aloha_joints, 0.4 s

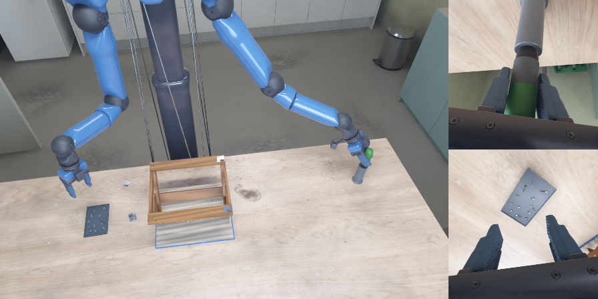R joints 28 -4 110 0 -100 -75, 388 -379 961, 8 -5 -100, -73 68 -9, 62. L joints 64 30 44 5 -34 -7, 374 799 908, 32 56 -76, -86 50 0, 38. Torso joints 832. Base. Camera 1253 102 2051, -67 7 -74, 13 99 -3
[1.119, 0.524, 0.774, 0.082, -0.600, -0.125, 0.41, 0.491, -0.072, 1.923, 0.000, -1.746, -1.313, 0.66, 0.832, 0.000, 0.000, 0.000]

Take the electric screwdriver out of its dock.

[1.119, 0.524, 0.779, 0.081, -0.605, -0.124, 0.30, 0.491, -0.072, 1.922, 0.000, -1.746, -1.314, 0.66, 0.832, 0.000, 0.000, 0.000]
